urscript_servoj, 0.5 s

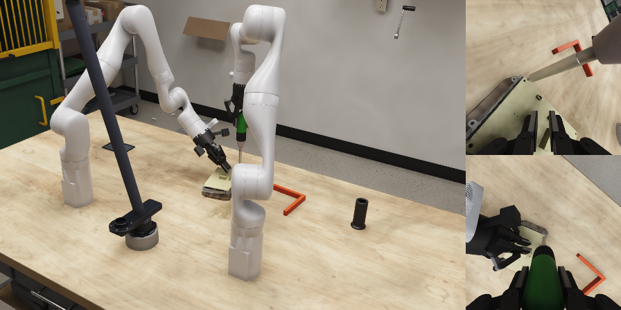R joints 25 32 -12 77 6 72 0, 493 -52 241, -1 1 -100, 60 -80 -2, 36. L joints 5 48 -17 115 -85 34 95, 443 -16 72, 0 -74 -67, -50 -58 64, 14. Camera -912 -861 917, 77 46 -45, 52 -85 2
servoj([0.4338, 0.5535, -0.2140, 1.3400, 0.1048, 1.2637, -0.0048]) # right
rq_move(149) # right
servoj([0.0916, 0.8355, -0.2890, 2.0150, -1.4908, 0.5884, 1.6585]) # left
rq_move(213) # left

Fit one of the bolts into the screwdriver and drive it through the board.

servoj([0.4316, 0.5585, -0.2133, 1.3464, 0.1058, 1.2520, -0.0028]) # right
rq_move(178) # right
